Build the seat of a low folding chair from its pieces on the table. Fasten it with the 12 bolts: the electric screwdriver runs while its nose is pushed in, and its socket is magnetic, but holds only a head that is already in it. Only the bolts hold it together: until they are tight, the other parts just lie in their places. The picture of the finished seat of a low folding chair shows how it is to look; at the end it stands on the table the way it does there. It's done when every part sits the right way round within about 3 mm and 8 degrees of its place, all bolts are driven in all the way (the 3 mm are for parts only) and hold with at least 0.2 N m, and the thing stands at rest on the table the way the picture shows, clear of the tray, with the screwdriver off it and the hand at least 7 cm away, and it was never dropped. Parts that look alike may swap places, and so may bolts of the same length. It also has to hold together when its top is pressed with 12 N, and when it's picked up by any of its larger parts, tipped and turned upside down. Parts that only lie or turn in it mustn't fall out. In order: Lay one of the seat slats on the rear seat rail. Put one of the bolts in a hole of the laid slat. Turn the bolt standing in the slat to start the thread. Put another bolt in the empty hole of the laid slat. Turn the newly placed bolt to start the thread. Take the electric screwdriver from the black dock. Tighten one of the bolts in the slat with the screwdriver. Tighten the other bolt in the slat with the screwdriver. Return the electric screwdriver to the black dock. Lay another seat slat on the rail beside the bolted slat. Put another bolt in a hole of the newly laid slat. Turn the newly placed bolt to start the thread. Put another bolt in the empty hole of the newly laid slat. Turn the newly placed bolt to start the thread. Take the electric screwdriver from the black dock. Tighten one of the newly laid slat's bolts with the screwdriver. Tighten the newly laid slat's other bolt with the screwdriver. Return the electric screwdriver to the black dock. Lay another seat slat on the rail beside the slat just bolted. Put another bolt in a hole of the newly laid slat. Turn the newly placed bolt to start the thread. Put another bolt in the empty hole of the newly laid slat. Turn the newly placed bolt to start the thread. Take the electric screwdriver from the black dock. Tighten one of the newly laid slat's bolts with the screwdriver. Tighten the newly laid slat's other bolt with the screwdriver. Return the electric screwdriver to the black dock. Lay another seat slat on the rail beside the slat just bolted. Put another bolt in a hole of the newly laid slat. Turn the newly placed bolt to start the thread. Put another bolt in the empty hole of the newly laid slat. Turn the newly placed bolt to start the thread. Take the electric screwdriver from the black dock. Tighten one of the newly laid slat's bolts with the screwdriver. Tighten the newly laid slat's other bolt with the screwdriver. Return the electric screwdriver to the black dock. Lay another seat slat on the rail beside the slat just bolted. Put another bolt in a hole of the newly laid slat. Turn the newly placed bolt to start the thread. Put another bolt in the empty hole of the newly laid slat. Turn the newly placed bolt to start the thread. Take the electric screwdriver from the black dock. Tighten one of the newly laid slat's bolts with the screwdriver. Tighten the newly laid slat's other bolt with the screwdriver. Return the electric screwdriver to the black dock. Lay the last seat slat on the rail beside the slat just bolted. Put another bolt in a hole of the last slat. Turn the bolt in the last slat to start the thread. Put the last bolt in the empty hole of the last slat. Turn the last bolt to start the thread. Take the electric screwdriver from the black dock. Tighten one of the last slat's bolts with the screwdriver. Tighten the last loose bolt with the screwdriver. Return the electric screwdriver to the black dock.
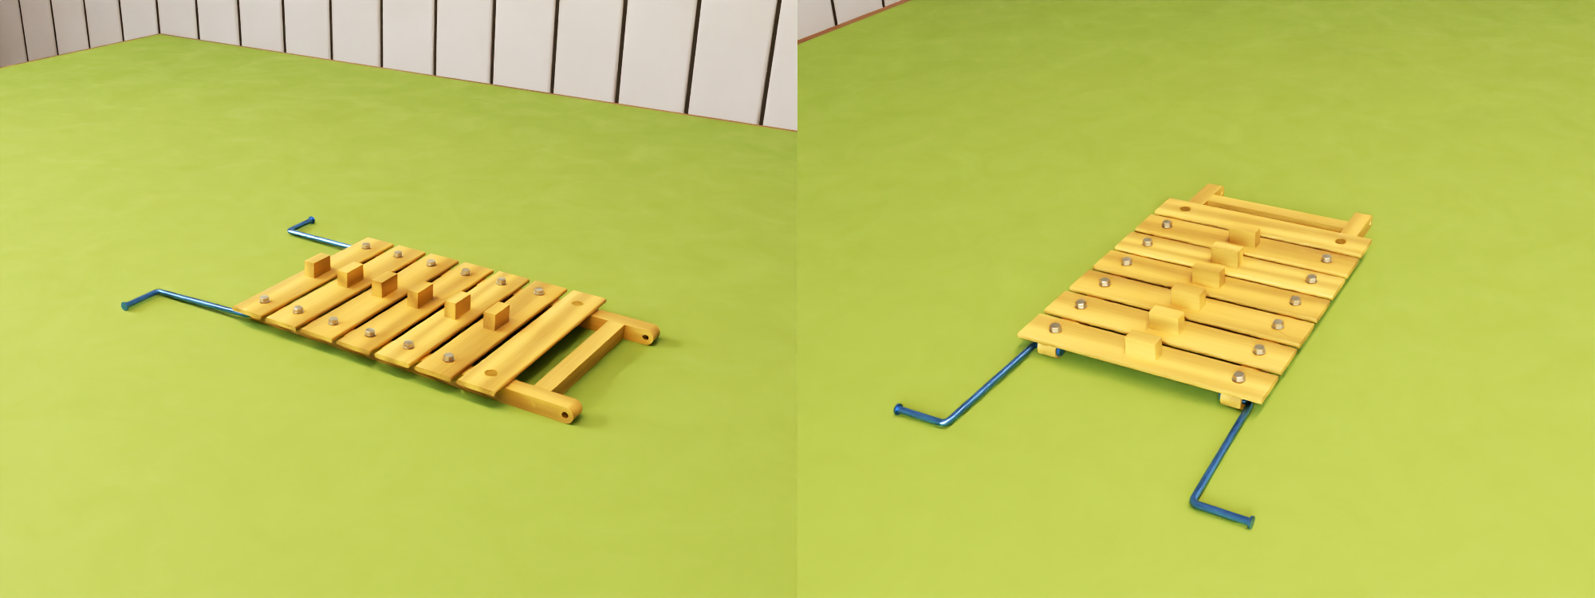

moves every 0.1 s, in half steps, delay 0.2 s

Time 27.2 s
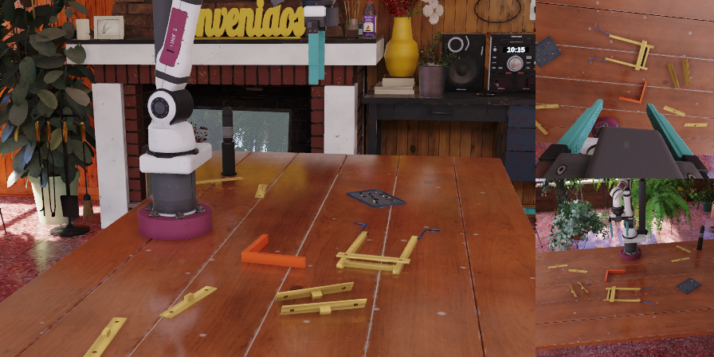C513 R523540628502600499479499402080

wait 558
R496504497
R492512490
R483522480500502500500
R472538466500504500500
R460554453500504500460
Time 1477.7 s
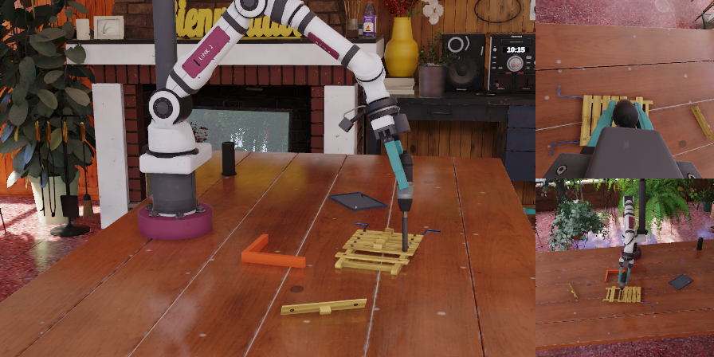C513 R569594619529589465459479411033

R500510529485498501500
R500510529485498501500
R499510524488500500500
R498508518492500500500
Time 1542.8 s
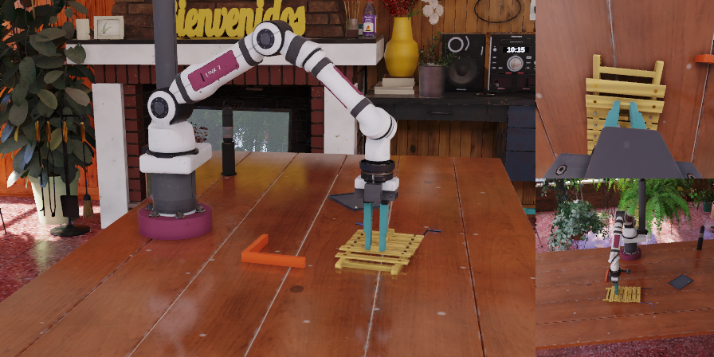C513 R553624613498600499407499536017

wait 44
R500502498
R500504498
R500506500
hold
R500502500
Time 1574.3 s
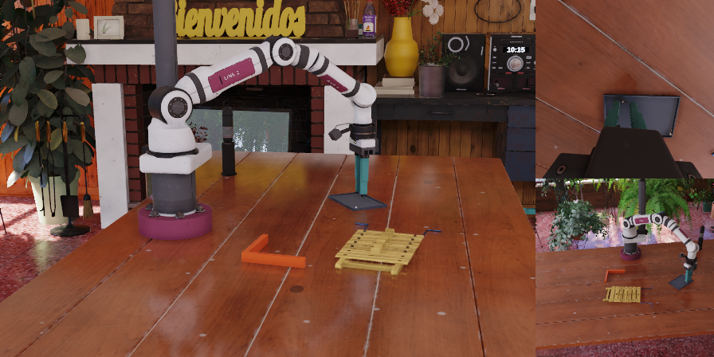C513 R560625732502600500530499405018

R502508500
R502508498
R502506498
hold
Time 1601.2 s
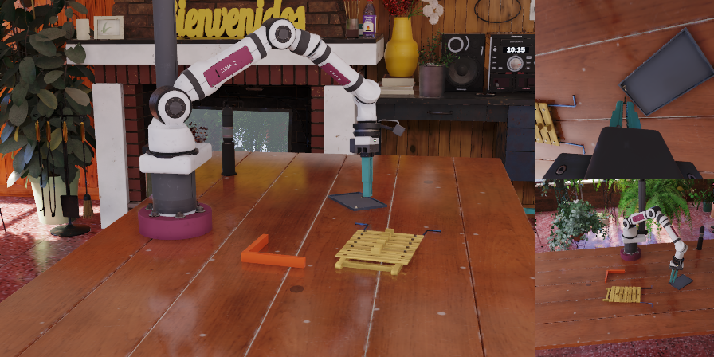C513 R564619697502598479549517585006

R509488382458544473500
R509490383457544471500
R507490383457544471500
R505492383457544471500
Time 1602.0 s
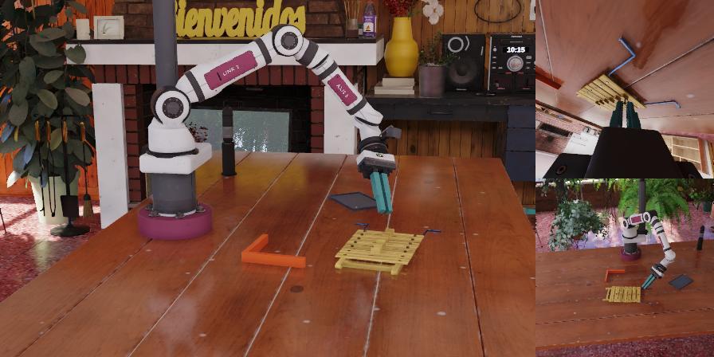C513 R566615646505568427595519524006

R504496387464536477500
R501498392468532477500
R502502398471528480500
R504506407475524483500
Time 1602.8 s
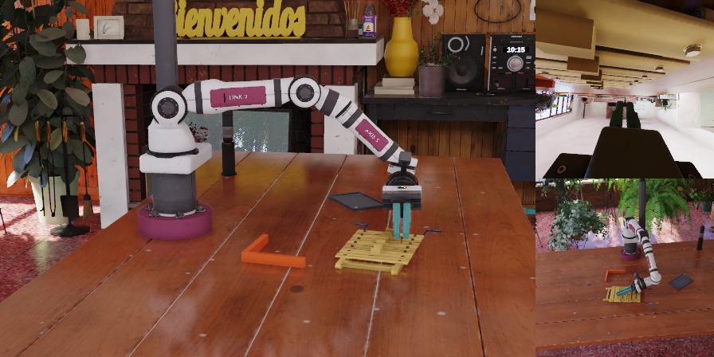C513 R567616606484537409598494481006

R503516496
R502512500
R500508500
hold
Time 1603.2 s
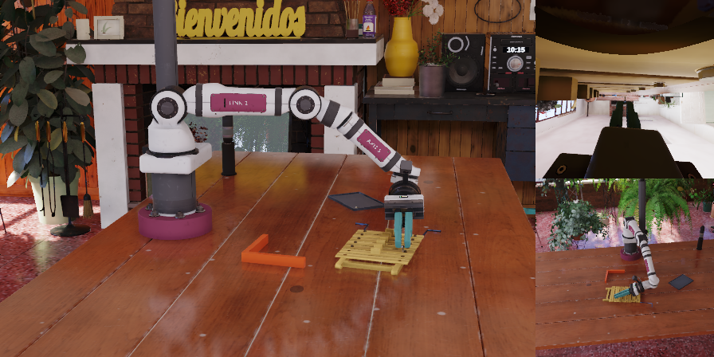C513 R567619605484536408598492480006

hold
R500500500
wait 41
R500504500
R500508500
R500510500
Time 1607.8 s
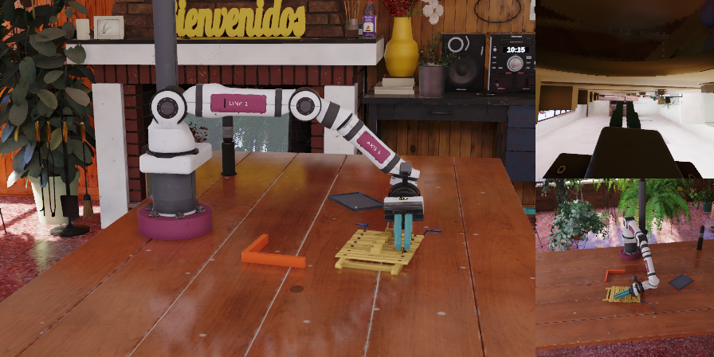C513 R567619605484536408598492480006

R500510500
R500508500
R500506500
R500504500498500500500
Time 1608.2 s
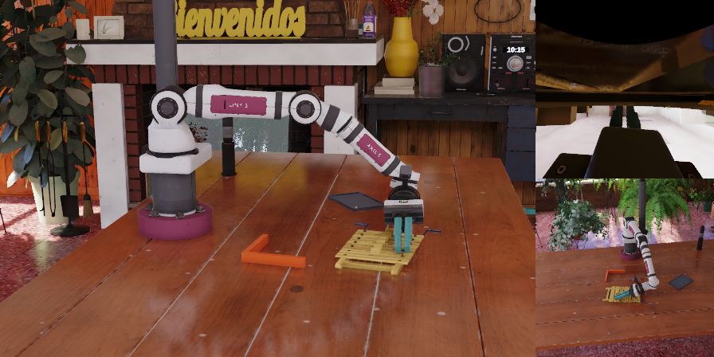C513 R567622605484536408598492480006

R500504502496500501500
R500504502
hold
hold
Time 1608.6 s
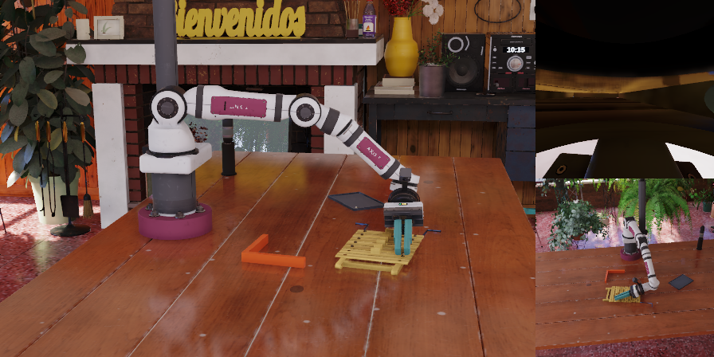C513 R567622605484534407598492480006

hold
hold
R500502500
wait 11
R500504500
hold
R500502500
hold
hold
hold
hold
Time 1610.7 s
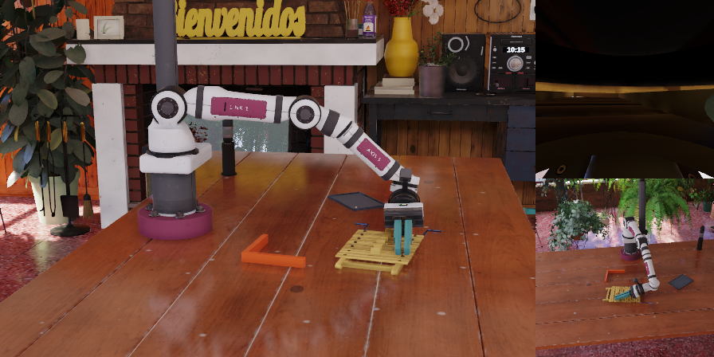C513 R567622605483534407598493480006

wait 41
R500502500500500500507
hold
hold
hold
hold
hold
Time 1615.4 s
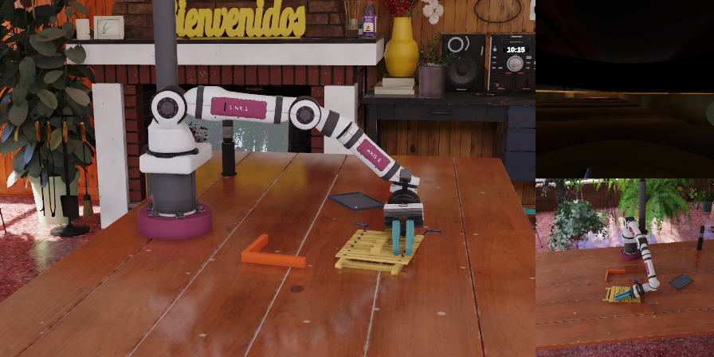C513 R567622605483534407598493480013

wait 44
R500498500
R500494500
R500492500
R498490500
R498488498508496502500
R501486496518492503507
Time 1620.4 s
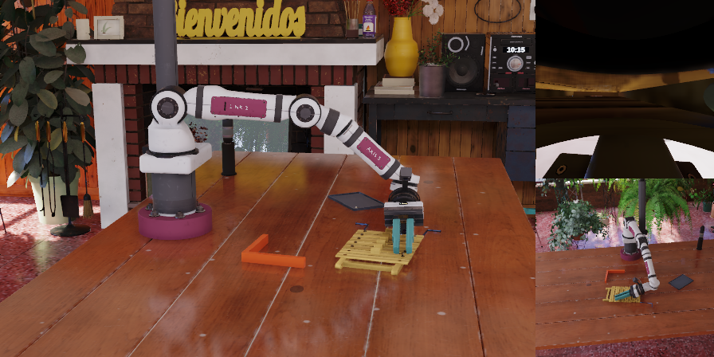C513 R567621605484534407598493480013

R503492495533484507500
R503498496547476509500
R502504498563468512500
R500508500572464516500
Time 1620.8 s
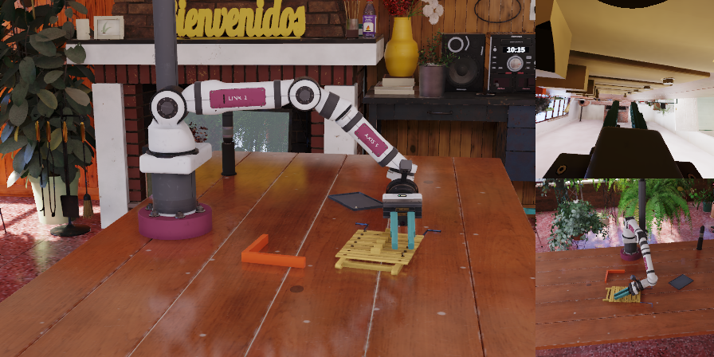C513 R567619604491549413599499489020

R499506504576462517500
R501502506575462515500
R503500507571462512500
R501500504567464511500
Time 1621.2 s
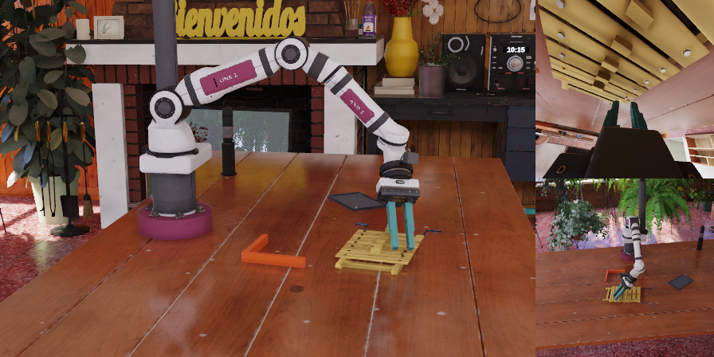C513 R567621604501585448598509517020

R501500504557470511500
R501504504547476509500
R499510504532484504500
R500514502518490502500
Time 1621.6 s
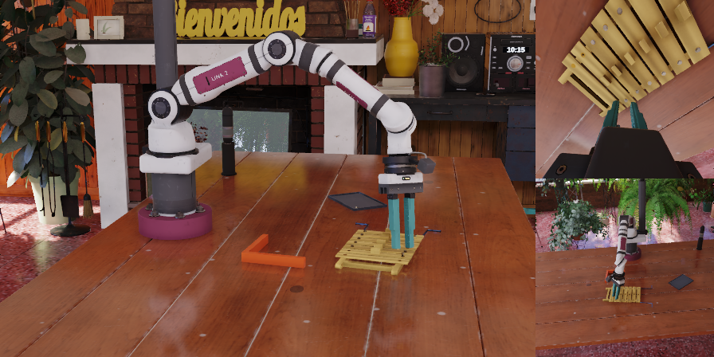C513 R567621605502599486591504541020

R500512502508496500500
R498512502
R500508500500500500500
R500504500
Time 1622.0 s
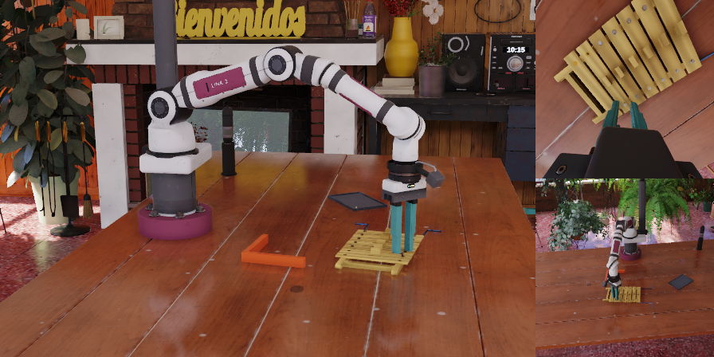C513 R567624606500600502587499549020

R500502502
hold
hold
hold
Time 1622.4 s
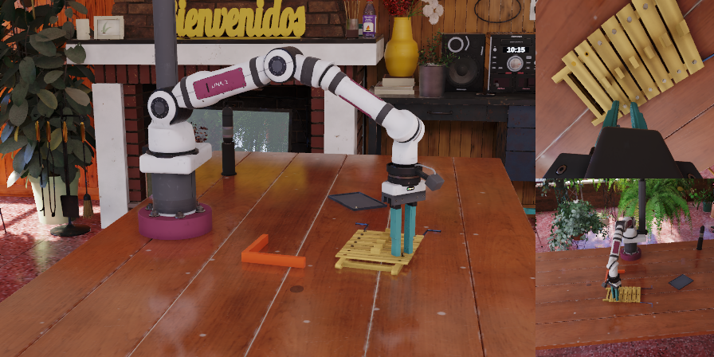C513 R567625606500600502587499549020

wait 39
R500502498
R503502496500500500493
hold
hold
R500500500500500500495
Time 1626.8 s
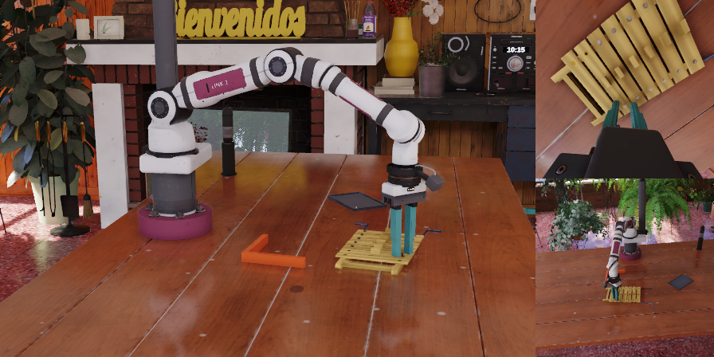C513 R568625605500600502587499549015

hold
R500500500500500500497
hold
hold
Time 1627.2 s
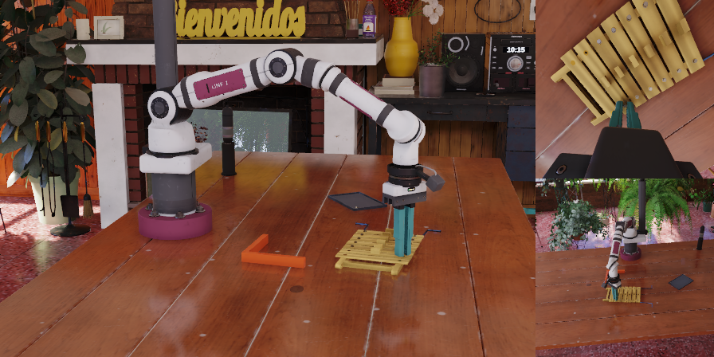C513 R568625605500600502587499549006

R500500500500502500500
R500502500500534500500
R500502500500578500500
R500502500500604500500
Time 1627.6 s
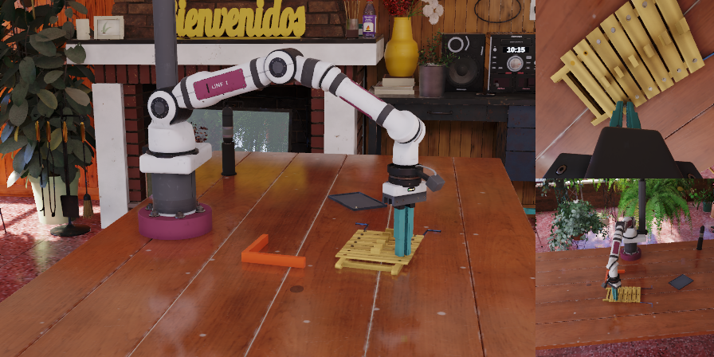C513 R568625605500600502592499540006

R500502500500610500500
R500502500500612500500
R500502500500612498500
R500502500500612498500
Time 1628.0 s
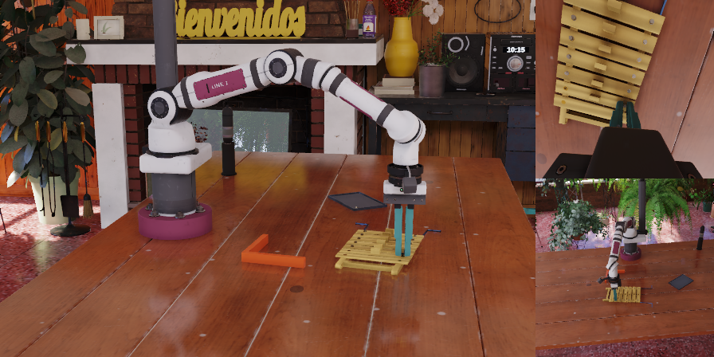C513 R567625604501600502593499463006

R500502500500614500500
R500502500500612500500
R500502500500612500500
R502502500500612500500
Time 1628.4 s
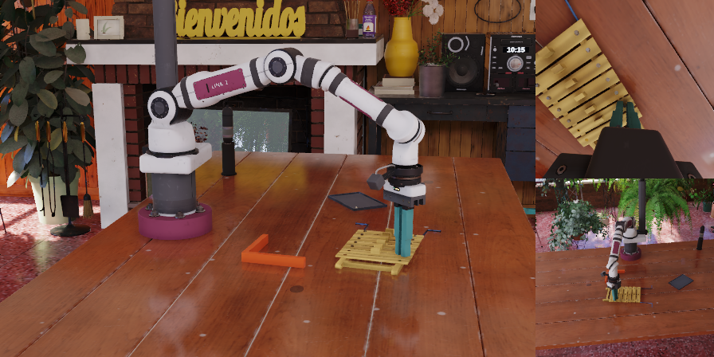C513 R566625605503600499535499406006

R502502500500612498500
R502502500500612498500
R500502500500610498500
R500502500500578498500
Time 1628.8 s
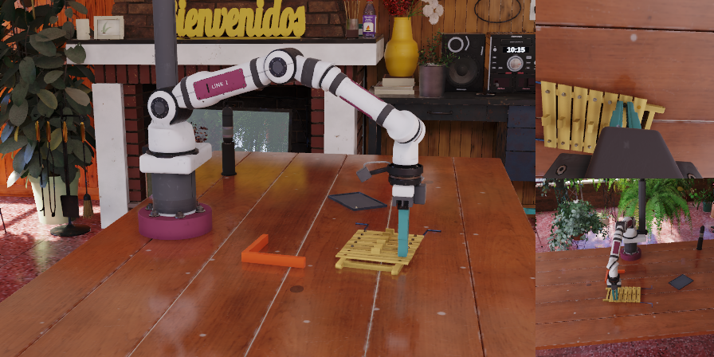C513 R565625606501600498454499411006

R500502500500534500500
hold
hold
hold
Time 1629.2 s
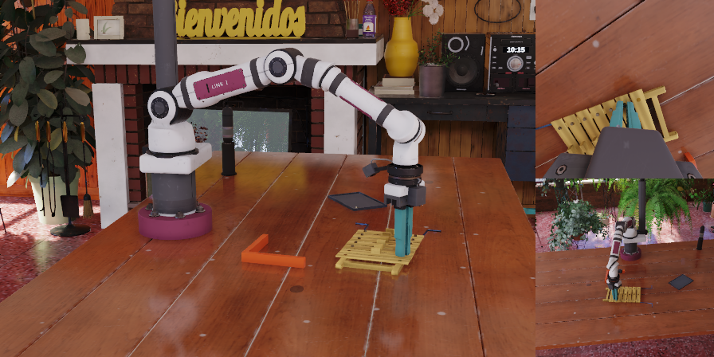C513 R565625606501600497426498433006

R500502500500506500500
R500502500500546498500
R500502500500588498500
R500502500500608498500
R500502500500610500500
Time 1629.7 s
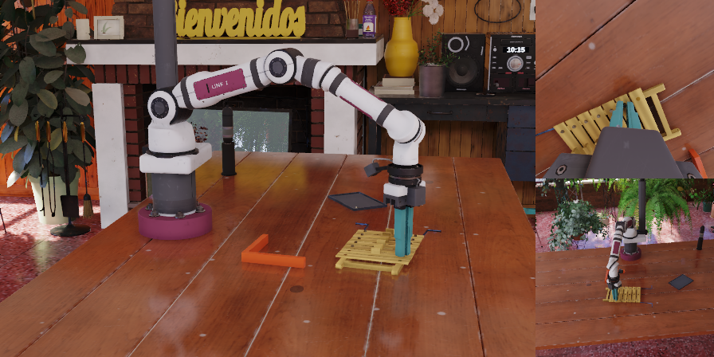C513 R565625606501600497412499452006

R500502498500612500500
R500502498498612498500
R500502498498612498500
R500502498498612500500
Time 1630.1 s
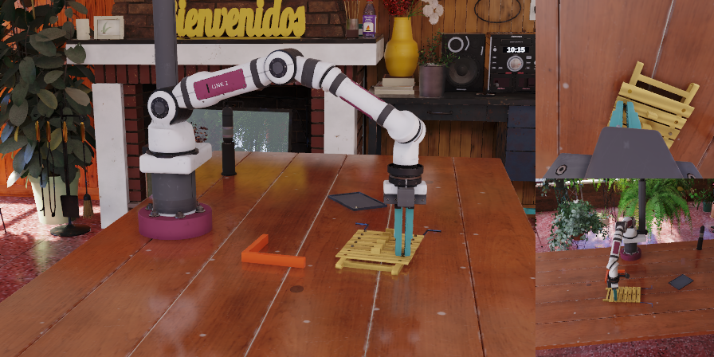C513 R566625607498600498405499531006

R500502500498612500500
R500502500498612498500
R500502500498612498500
R500502498500612498500
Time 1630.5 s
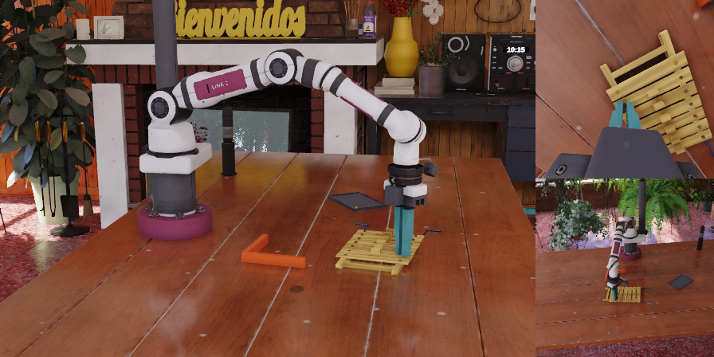C513 R567625607497600499459500591006

R500502500500610500500
R500502500500604500508
R500502500498568500500
hold
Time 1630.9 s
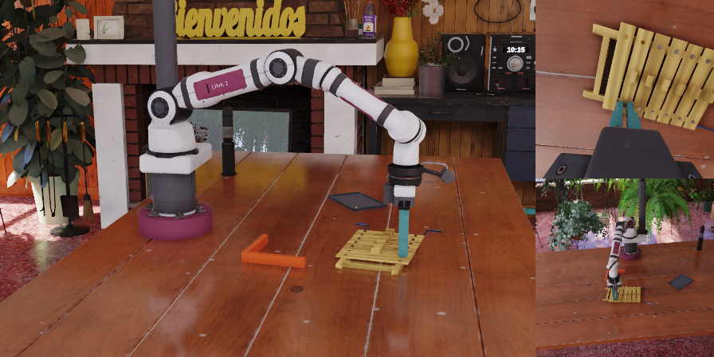C513 R568625606498600501539500592006

hold
R500498498500492500500
R500498498500454500500
R500498500500412500500
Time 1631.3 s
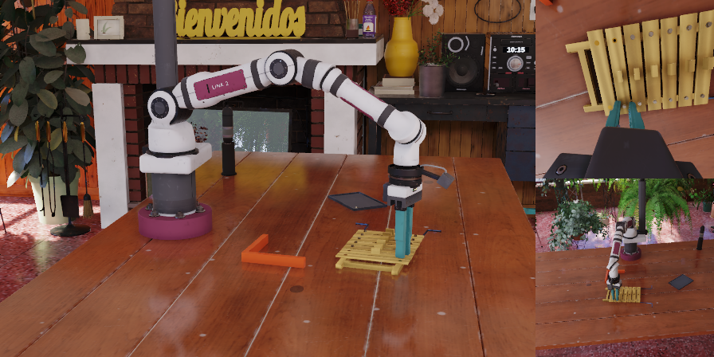C513 R568625606498600501556501583014

R500498500500392500500
R500500500502390502500
R500500500502388502500
R500500500500388500500
